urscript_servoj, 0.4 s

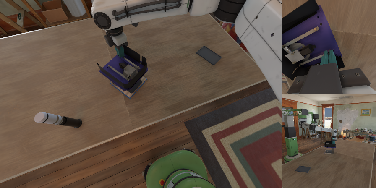R joints 25 88 -102 94 87 -79 -37, 888 142 159, 0 0 -100, 96 29 0, 6. Torso joints 430. Base. Head -20 68. Camera 495 176 566, 34 -13 -93, -34 -94 0
servoj([0.4407, 1.5352, -1.7738, 1.6466, 1.5195, -1.3709, -0.6477])
rq_move(238)
set_torso([0.430])
set_base([0.000, 0.000, 0.0000])
set_head([-0.3503, 1.1950])

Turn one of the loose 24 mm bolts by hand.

servoj([0.4426, 1.5206, -1.7659, 1.6493, 1.5031, -1.3802, 0.2863])
rq_move(240)
set_torso([0.431])
set_base([0.000, 0.000, 0.0001])
set_head([-0.3524, 1.1944])
